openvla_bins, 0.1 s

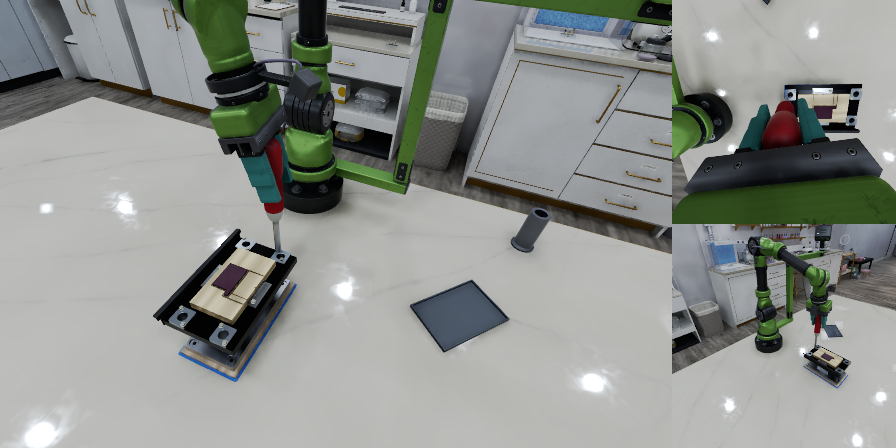R -85 -56 462, 19 76 62, -22 65 -73, 38. Camera 500, 6 -74 -67

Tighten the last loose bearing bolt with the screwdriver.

128 128 128 128 128 128 1
